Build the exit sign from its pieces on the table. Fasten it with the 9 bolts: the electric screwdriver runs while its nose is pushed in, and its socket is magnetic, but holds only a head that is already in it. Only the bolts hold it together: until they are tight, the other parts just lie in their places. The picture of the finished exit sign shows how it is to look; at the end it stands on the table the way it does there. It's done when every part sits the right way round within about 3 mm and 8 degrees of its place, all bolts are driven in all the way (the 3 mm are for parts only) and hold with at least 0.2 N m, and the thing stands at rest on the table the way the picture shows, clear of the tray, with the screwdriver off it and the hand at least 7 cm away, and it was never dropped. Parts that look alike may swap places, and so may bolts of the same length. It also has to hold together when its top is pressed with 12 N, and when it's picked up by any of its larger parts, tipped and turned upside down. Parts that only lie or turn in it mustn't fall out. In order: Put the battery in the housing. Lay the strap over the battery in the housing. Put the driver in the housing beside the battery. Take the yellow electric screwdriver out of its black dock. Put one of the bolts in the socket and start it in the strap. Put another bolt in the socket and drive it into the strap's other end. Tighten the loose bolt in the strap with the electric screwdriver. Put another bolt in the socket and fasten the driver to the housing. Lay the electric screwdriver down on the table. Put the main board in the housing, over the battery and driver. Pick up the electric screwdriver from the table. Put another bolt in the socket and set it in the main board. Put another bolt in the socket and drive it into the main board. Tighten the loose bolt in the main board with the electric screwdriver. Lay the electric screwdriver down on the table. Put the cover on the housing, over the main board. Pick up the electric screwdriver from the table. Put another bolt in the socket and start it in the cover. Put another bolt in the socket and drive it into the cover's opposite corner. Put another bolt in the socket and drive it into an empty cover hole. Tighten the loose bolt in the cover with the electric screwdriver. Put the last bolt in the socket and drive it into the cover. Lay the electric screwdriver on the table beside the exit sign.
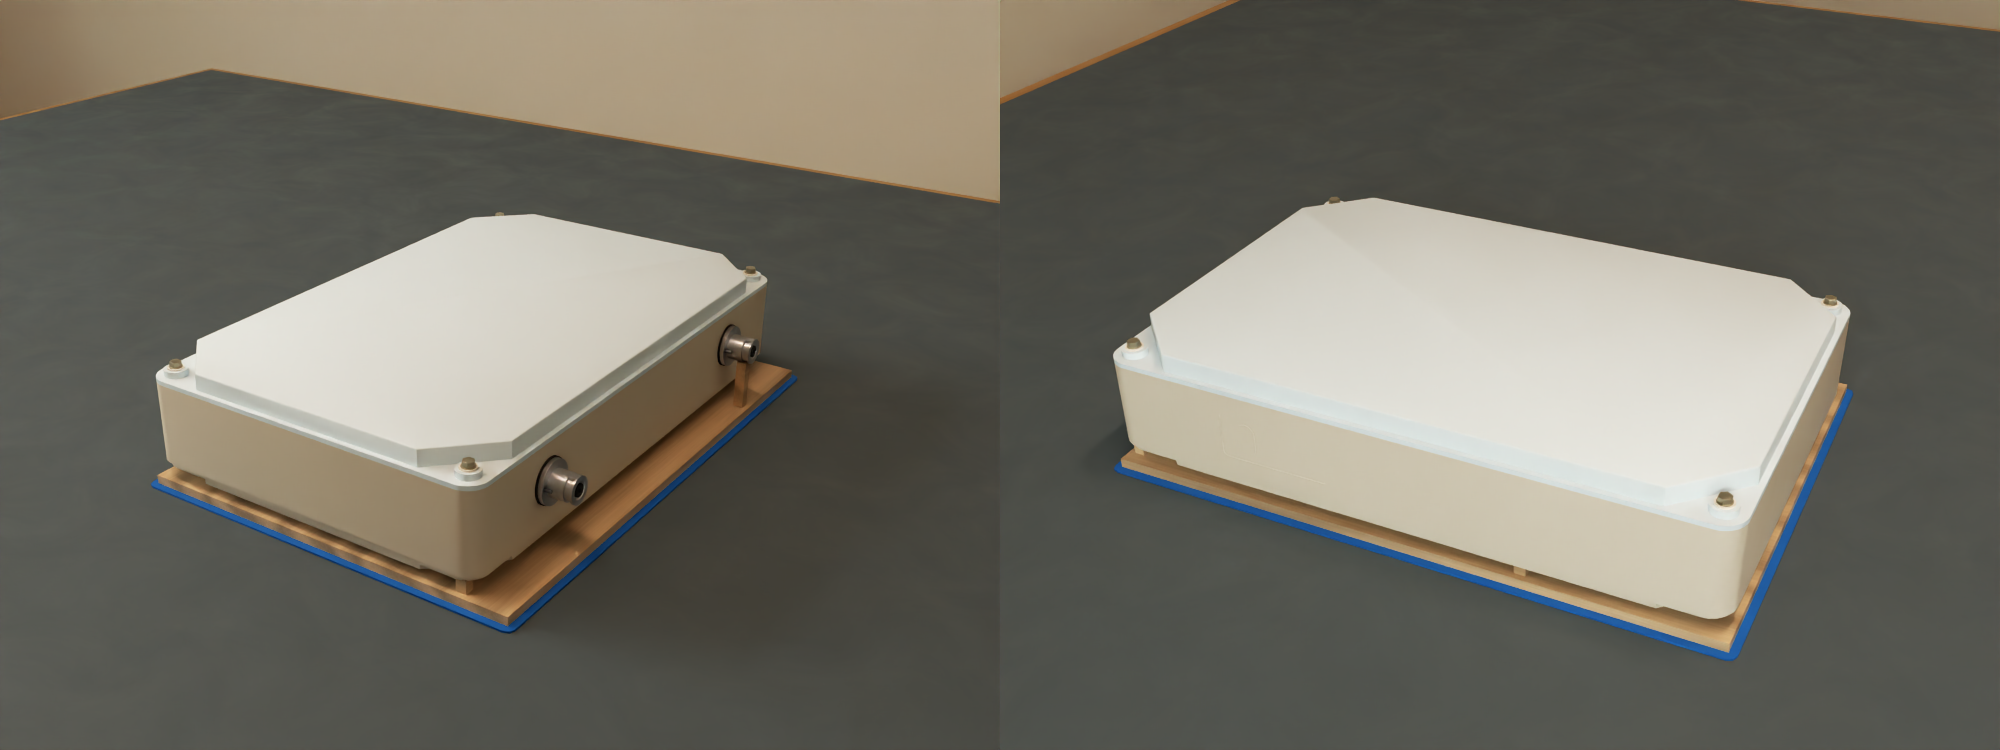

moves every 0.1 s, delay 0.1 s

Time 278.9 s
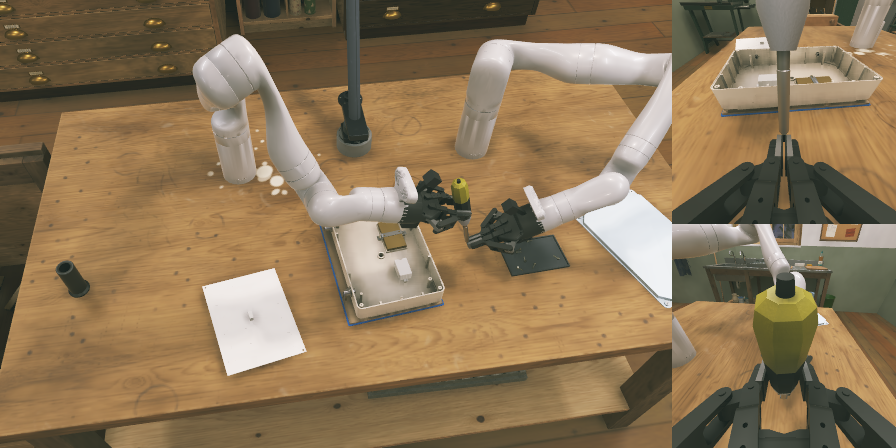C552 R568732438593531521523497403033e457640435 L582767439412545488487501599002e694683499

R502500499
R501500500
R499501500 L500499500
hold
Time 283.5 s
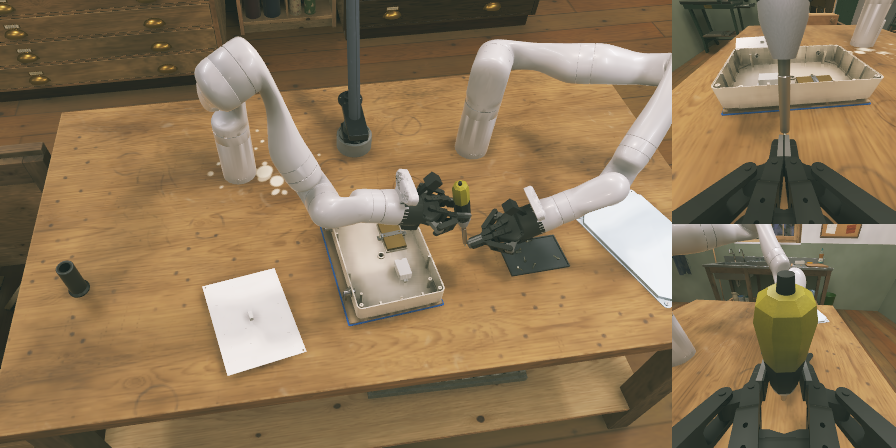C552 R568734438592532521523498403033e458641434 L582767439412546488487501599000e693683499

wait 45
L500500500500500500514
L500500500500500500507
hold
hold
R500498498 L500499501500500500496
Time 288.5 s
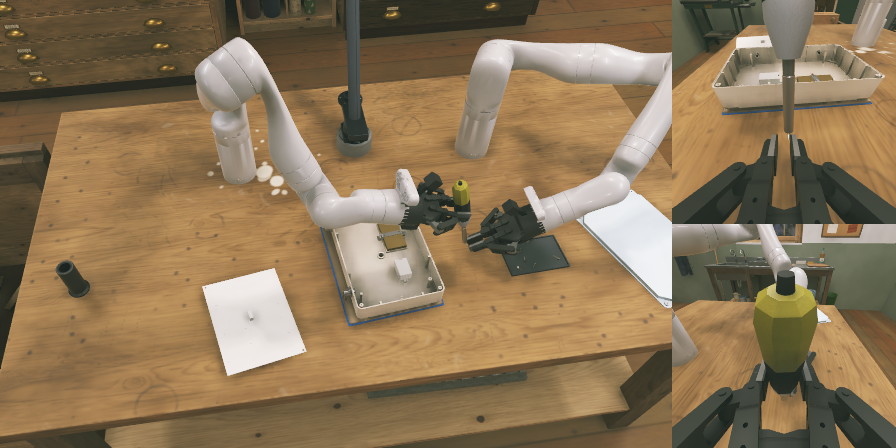C552 R569734438592532521523498403033e458641434 L582767439412546488487501599013e693683499

R497490500 L508496500502499500500
R491481502500500501500 L517492501504498499500
R478479510499500505500 L521494501508496496500
R466483521498500509500 L517497502513494494500
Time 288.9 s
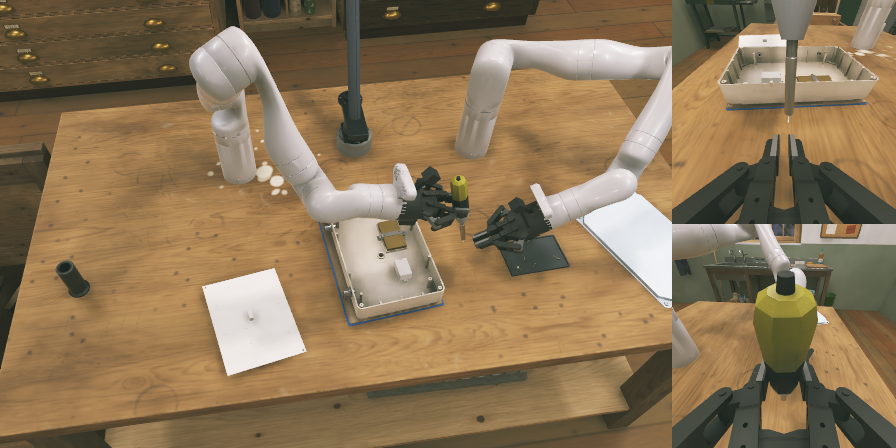C552 R566729439592533521523498403033e456637437 L587765439413548488484497599010e693680501

R457489528497500511500 L515500501516492494500
R455494532497499511500 L514502499516491494500
R461506527498499510500 L513502499515490493500
R471518518499499508500 L513501499514491492500
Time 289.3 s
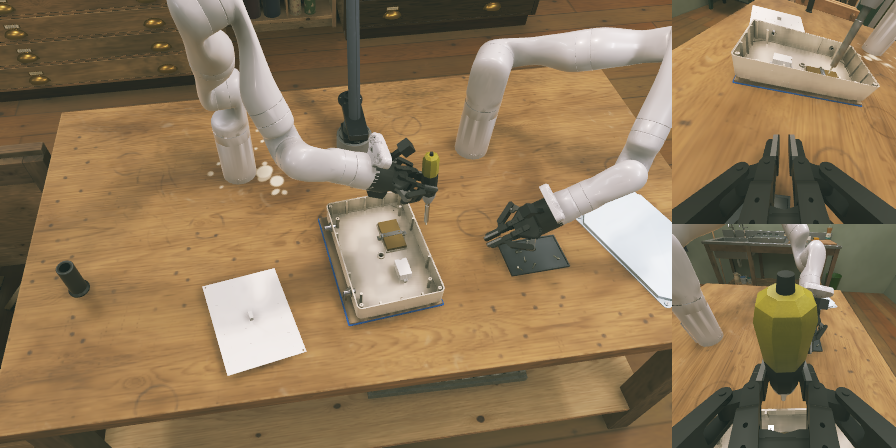C552 R548725451586548519523498403033e448621455 L593766439419558489471477593010e687666499

R483523509500499505500 L513501500514490493500
R492520503 L513501500514489493500
R498514500 L513501501514489493500
R499509499 L513500500513489493500
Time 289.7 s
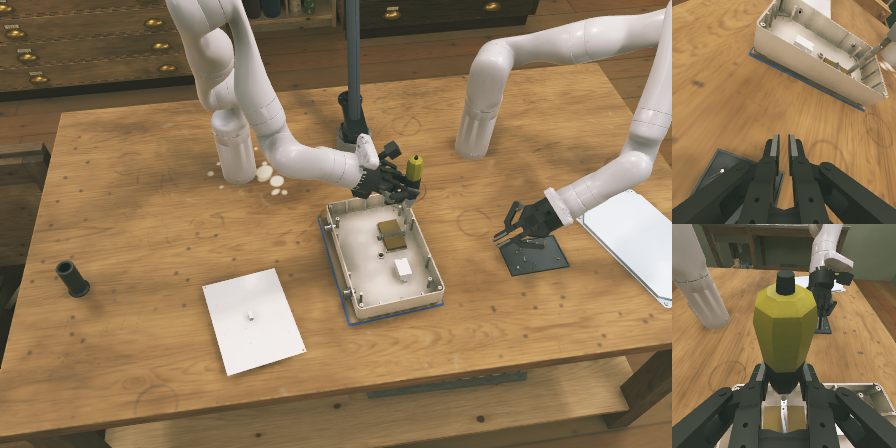C552 R542733454582553520524499403033e447620455 L599766439427568491455463581010e678652496

R499505499 L513500500513488492500
R499502499 L513500499513488492500
L513500499512488493500
L514500499512487493500
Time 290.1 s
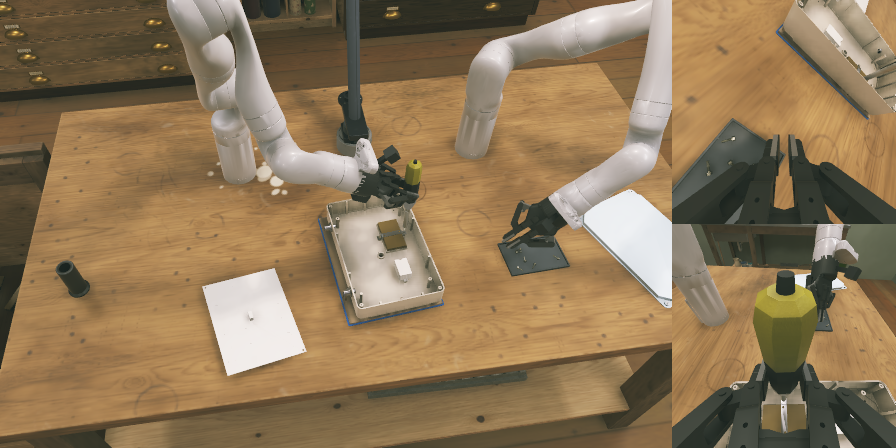C552 R542736454582553520524499403033e448622453 L605767440437577493437454563010e667641493

L513500499511487492500
L513501499511487492500
L513501499511486492500
L513500499510486492500
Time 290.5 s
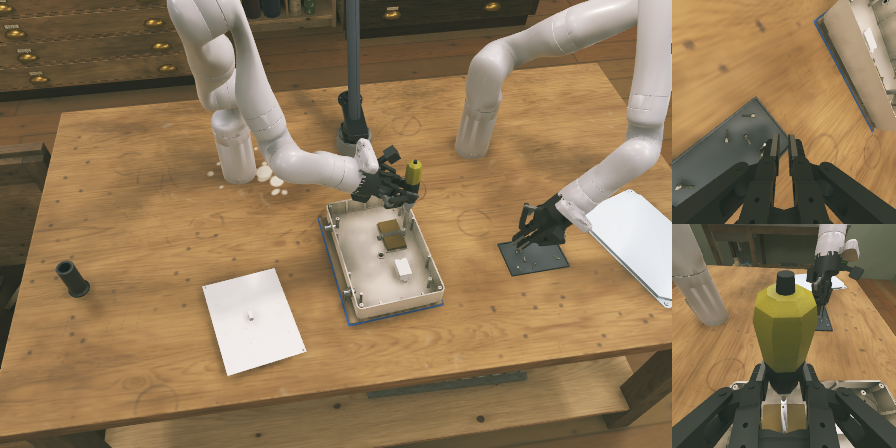C552 R542736454582553520524499403033e448622453 L611767440446584495422453541010e657634490

L513500499509486491500
L513500500509486491500
L513500501509485492500
L513500501508485492500
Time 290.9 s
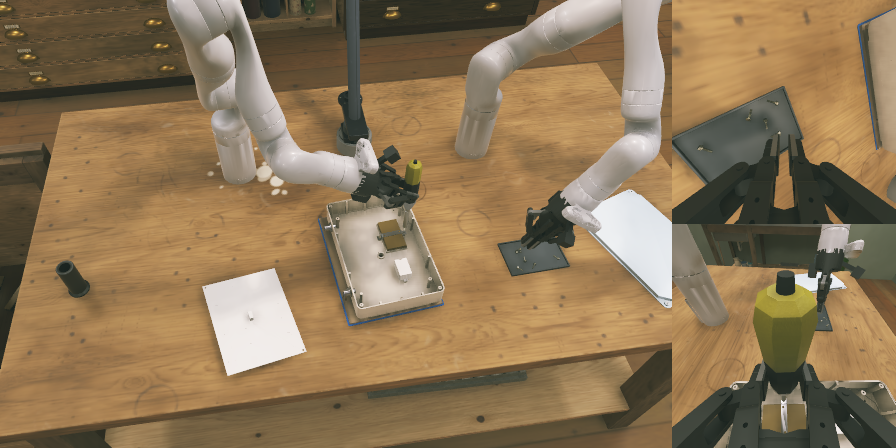C552 R542736454582553520524499403033e448622453 L617767440458591496410459517010e646628487

L513500500508485491500
L513500500507485491500
L514500500507484491500
L513500501506484491500
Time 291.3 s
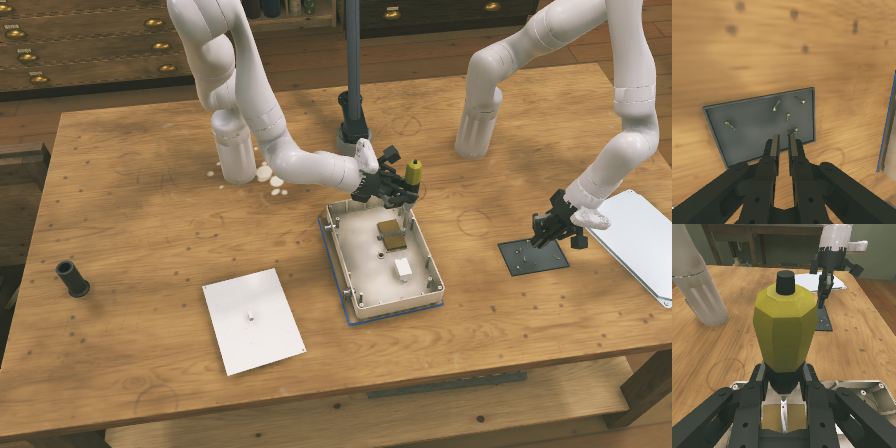C552 R542736454582553520524499403033e448622453 L623767440470595498405470491010e636624484

L512500499505485491500
L513500500505484491500
L513500500505484491500
L513500500505484490500
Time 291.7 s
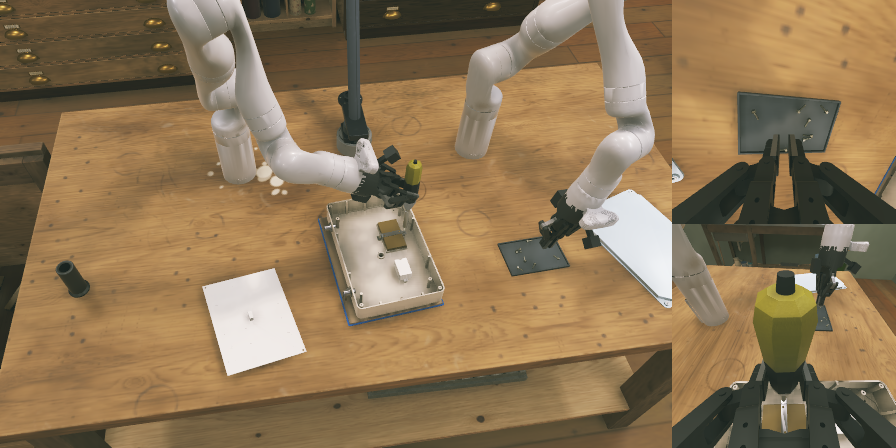C552 R542736454582553520524499403033e448622453 L628767440482598500407483466010e626622482

L513502499504484490500
L512503499503485491500
L509508501502488493500
L505512501501493496500
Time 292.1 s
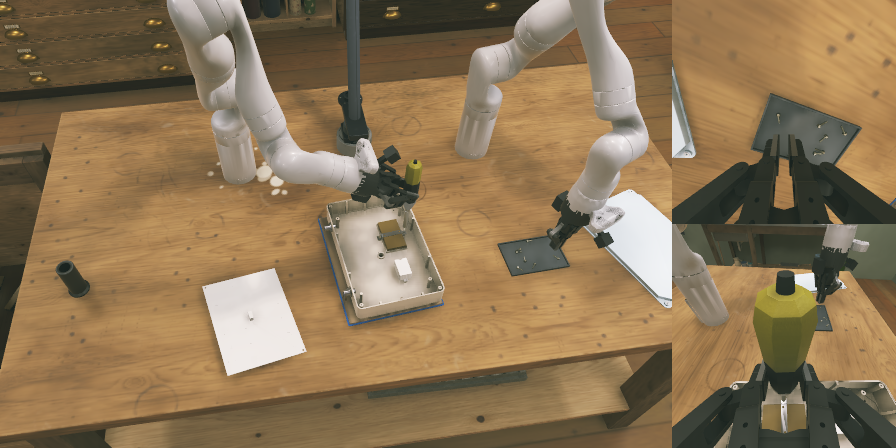C552 R542736454582553520524499403033e448622453 L634767440494600502416496445010e616621478

L502510501501497498500
hold
hold
hold
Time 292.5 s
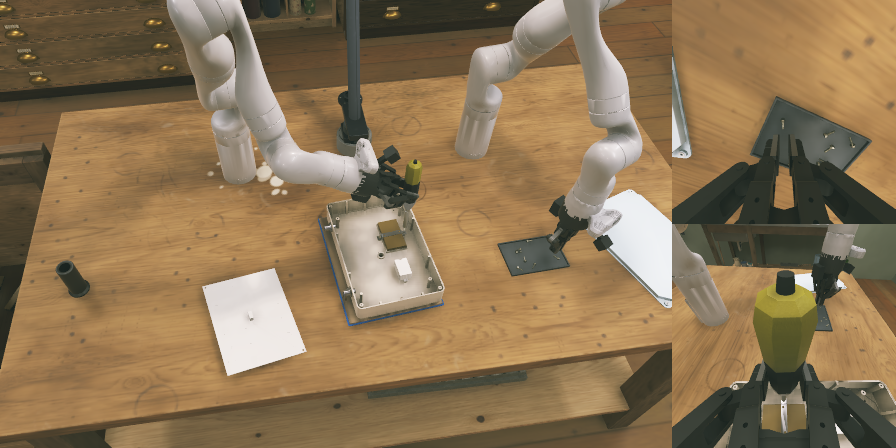C552 R542736454582553520524499403033e448622453 L635770441497600503419499442010e614623475

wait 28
L500501500
R500500499 L500506500
R500501499 L500511500500499500500
R499501499 L500512501
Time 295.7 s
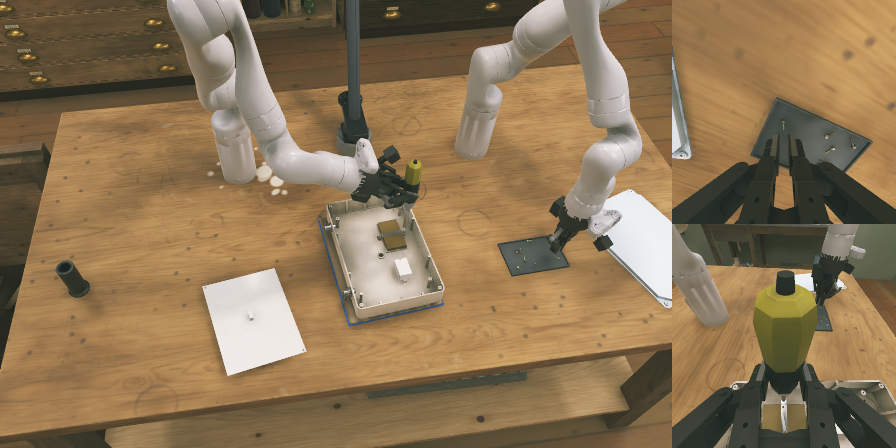C552 R542736454582553520524499403033e448622453 L635771440497600503419499442010e615624474

R499501499 L501510500
L501508500
L500505499
L500503499
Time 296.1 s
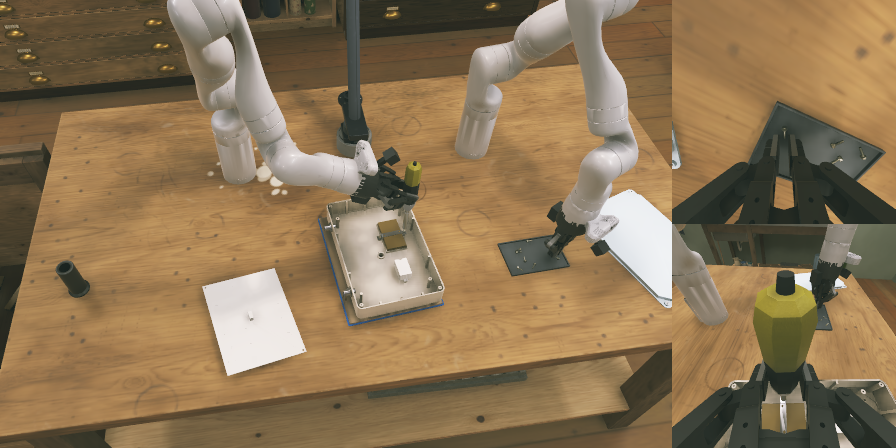C552 R542736454582553520524499403033e448623452 L635776441497600503419499441010e616626471

L500502499
hold
hold
L500501500500499500495
L500501500500499500490
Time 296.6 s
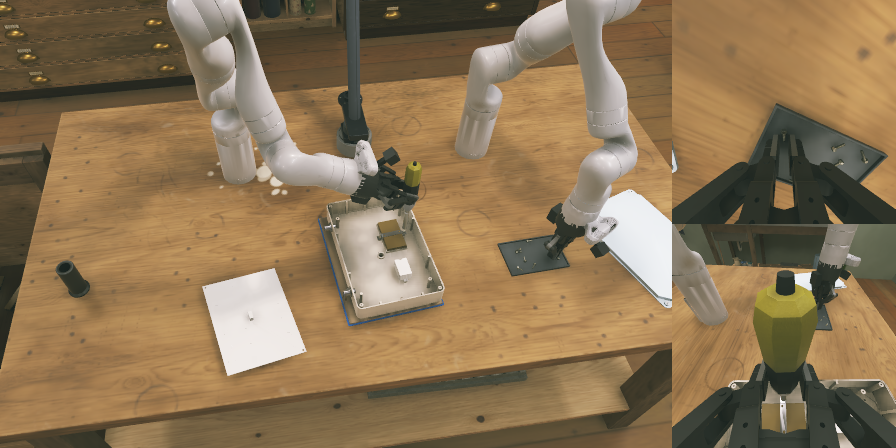C552 R542736454582553520524499403033e448623452 L635777440497600503419499441010e616627470

L500498500
L499501500
hold
hold
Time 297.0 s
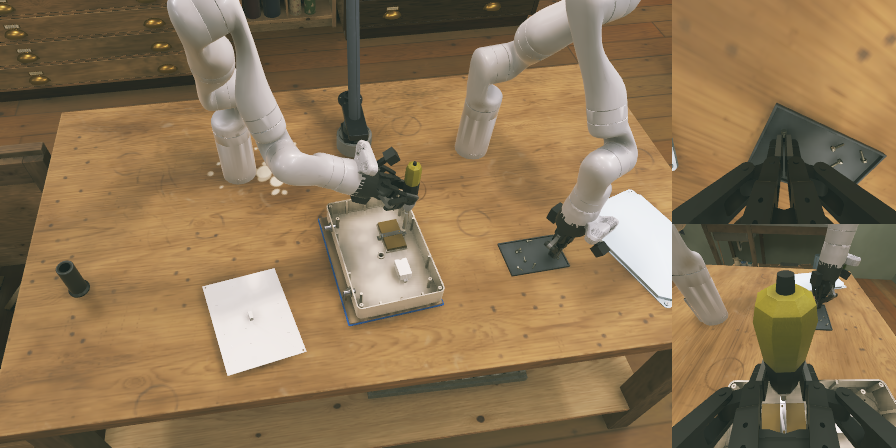C552 R542736454582553520524499403033e448623452 L635777440497600503420499440002e616627470

hold
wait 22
R499501500
R499504500
R499505500
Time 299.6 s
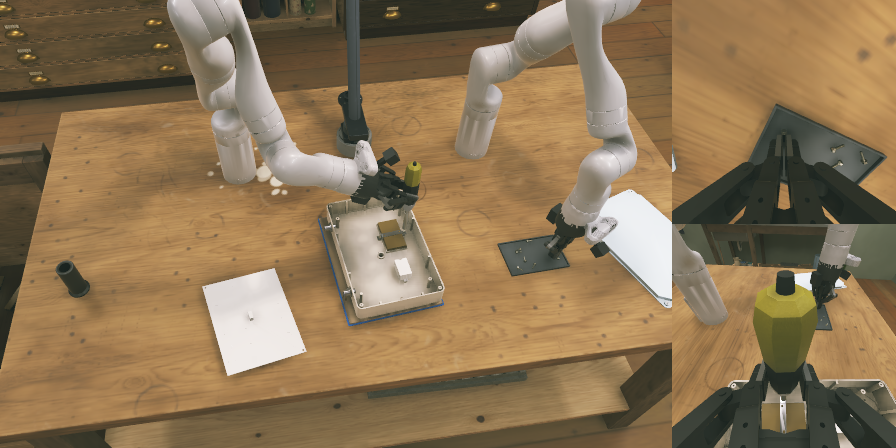C552 R541737454582553520524499403033e448623452 L635777440497600503420499440002e616627470

R499504500
R500503500
R500503499
R500504499
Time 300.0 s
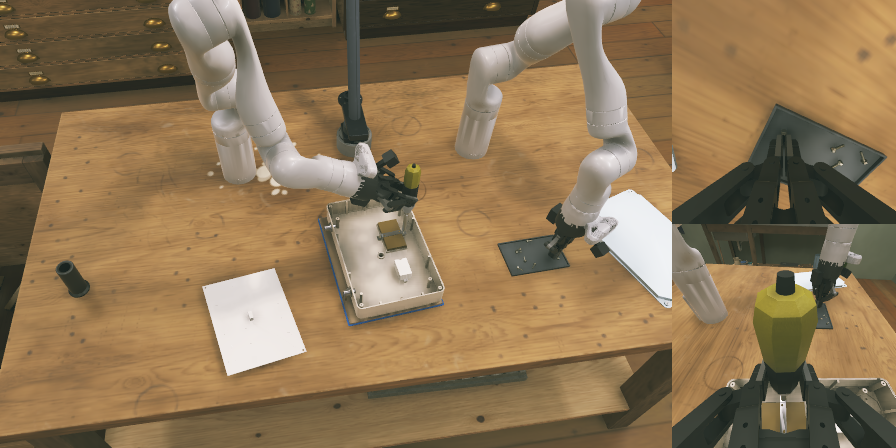C552 R541738454582553520524499403033e448624450 L635777440497600503420499440002e616627470

hold
hold
hold
hold
